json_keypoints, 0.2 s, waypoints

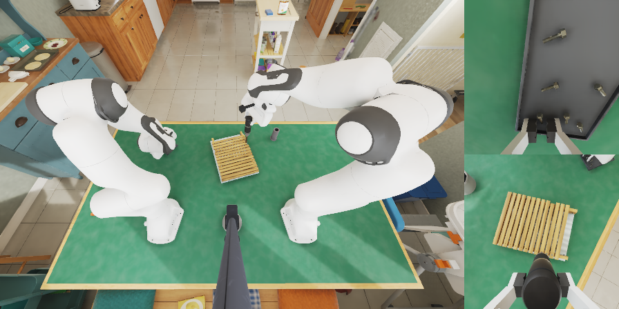R 483 -93 1031, -23 41 -88, 87 49 0, 36. L 452 426 775, 0 0 -100, 91 -42 0, 11. Head 0 60. Camera -93 0 1656, 50 0 -87, 0 -100 0
{"right": {"points": [510.7, -141.5, 1136.8, 458.6, -106.6, 1030.7, 507.6, -78.8, 1030.7]}, "left": {"points": [451.9, 426.6, 895.3, 465.6, 419.8, 775.3, 437.4, 432.7, 775.4]}, "head": [-0.001, 1.048]}

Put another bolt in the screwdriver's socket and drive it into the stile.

{"right": {"points": [511.1, -141.7, 1137.3, 463.1, -104.2, 1031.3, 503.3, -81.3, 1031.3]}, "left": {"points": [452.6, 426.7, 896.0, 461.3, 422.2, 776.0, 443.1, 430.5, 776.1]}, "head": [-0.002, 1.049]}
